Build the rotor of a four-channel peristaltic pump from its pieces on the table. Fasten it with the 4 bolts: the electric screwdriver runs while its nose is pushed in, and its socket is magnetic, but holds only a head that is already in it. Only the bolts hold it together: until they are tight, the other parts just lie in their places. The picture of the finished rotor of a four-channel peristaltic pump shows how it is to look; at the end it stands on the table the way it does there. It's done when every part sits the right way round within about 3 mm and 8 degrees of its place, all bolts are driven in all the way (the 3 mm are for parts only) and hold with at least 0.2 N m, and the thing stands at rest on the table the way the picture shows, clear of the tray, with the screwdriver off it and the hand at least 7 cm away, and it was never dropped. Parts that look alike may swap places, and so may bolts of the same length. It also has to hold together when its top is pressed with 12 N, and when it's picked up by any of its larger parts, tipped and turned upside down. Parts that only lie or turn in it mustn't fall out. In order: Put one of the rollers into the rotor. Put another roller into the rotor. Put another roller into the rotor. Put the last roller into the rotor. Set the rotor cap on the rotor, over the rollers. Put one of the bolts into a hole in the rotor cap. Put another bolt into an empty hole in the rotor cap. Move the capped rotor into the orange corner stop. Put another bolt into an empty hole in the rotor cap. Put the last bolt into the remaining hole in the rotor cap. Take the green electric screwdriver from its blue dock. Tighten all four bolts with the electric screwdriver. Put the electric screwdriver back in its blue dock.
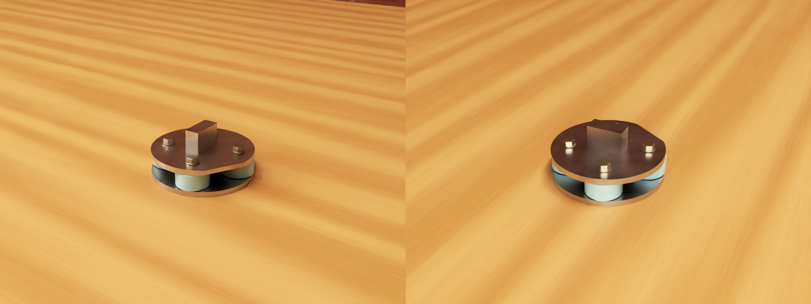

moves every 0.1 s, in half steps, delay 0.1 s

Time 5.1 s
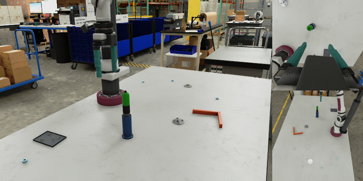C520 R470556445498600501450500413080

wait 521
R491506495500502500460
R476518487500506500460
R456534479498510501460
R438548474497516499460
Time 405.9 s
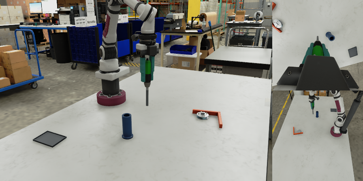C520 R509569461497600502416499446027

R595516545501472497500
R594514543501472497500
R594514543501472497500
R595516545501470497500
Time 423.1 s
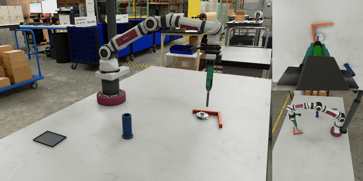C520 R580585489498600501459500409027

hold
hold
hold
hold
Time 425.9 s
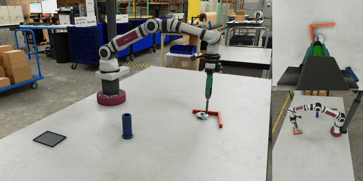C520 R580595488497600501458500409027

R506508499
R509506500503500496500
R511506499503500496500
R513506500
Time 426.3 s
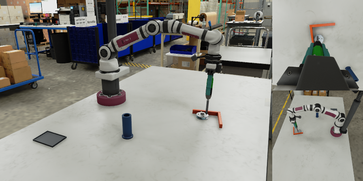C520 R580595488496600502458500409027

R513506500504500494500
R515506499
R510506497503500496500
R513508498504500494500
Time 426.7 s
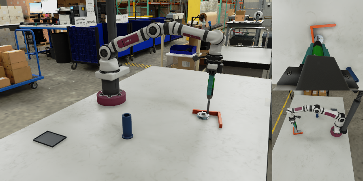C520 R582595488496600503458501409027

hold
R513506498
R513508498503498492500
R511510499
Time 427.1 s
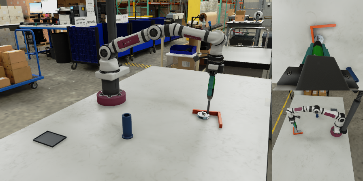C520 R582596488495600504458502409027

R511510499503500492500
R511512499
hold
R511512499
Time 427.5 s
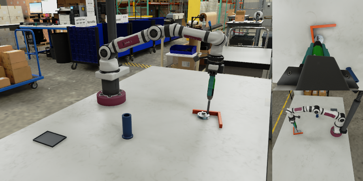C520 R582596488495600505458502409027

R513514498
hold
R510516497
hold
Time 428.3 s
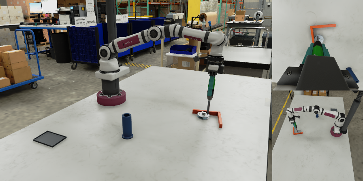C520 R582596488495600505459503409027

hold
hold
hold
hold
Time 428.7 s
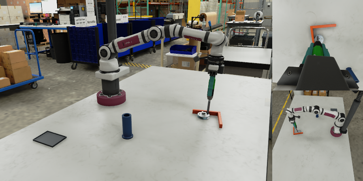C520 R582596488495600505458503409027

hold
hold
hold
hold
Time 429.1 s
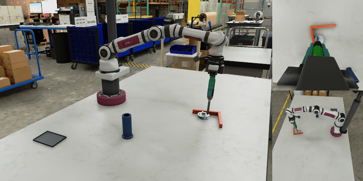C520 R582596488495600505458503409027

hold
hold
hold
hold
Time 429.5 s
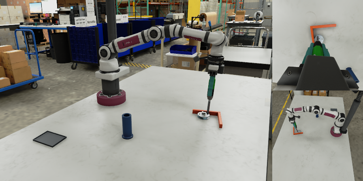C520 R582596488495600505458503409027

hold
hold
hold
hold
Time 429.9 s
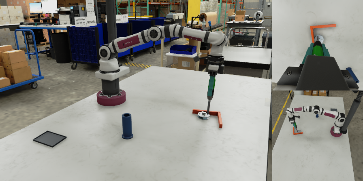C520 R582596488495600505458503409027

hold
hold
hold
hold
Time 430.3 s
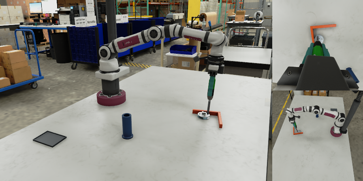C520 R582596488495600505458503409027

hold
hold
hold
hold
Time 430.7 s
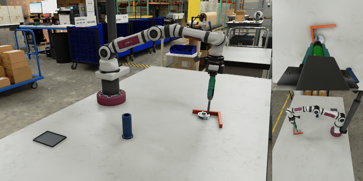C520 R582596488496600505458503409027

hold
hold
hold
hold
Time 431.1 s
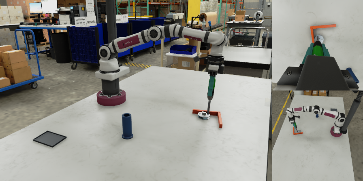C520 R582596488496600505458503409027

hold
hold
hold
hold
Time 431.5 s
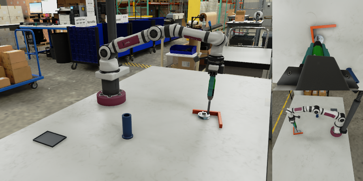C520 R582596488496600505458503409027

hold
hold
hold
hold
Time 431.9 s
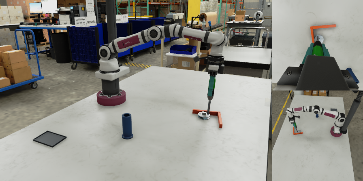C520 R582596488496600505458503409027

hold
hold
hold
hold
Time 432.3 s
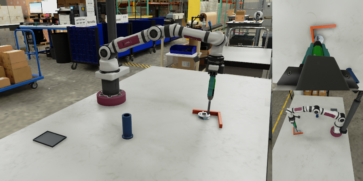C520 R582596488496600505458503409027

hold
hold
hold
hold
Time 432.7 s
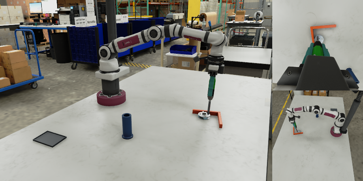C520 R583596488496600505458503409027

hold
hold
hold
hold
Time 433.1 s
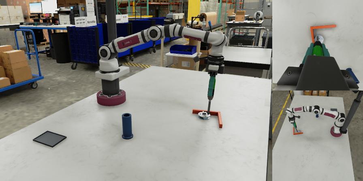C520 R583596488496600505458503409027

hold
hold
hold
R498512501498500492500
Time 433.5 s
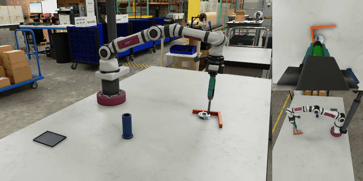C520 R583596488496600505458503409027

R482510504495500485500
R471510505493500477500
R462508505496500473500
R460510504500500473500
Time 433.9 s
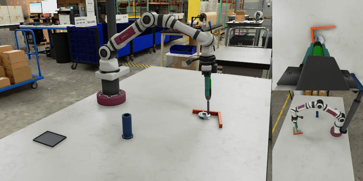C520 R580597488513599501459506409027

R455514504503498474500
R456516506504498480500
R461518506502500486500
R472512502501500493500
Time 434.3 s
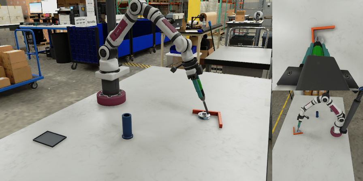C520 R573598488539592501462517409027

R484504503503500505500
R491500504
R495494507
R501486506501498506500
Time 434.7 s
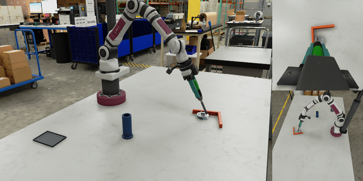C520 R570598489541591501462518409027

R509478505499498507500
R514470506500500513500
R515464508500500522500
R520464510501498533500
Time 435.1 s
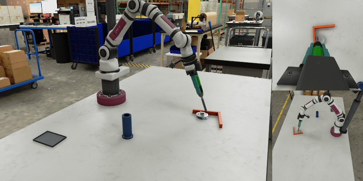C520 R572593490532595502461515409026

R526466512500500545500
R524472513498502541500
R519482511499500530500
R512492507500500518500
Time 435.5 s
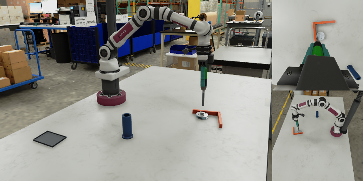C520 R576586493503600501458503409027

hold
hold
hold
hold
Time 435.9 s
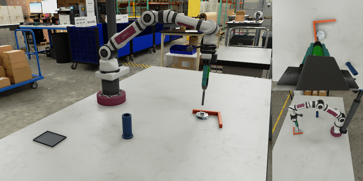C520 R577585493498600501458500409027

hold
hold
hold
hold
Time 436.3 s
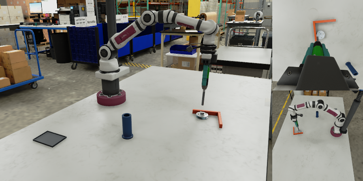C520 R577585493498600501458500409027

hold
hold
hold
hold
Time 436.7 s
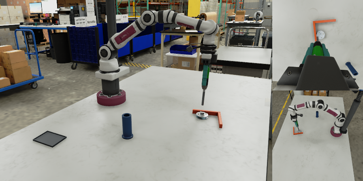C520 R577585493498600501458500409027

hold
hold
hold
hold
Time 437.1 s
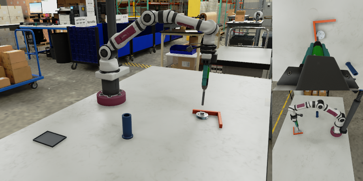C520 R577585493498600501458500409027

hold
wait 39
R498502501
R496518500
R491534500
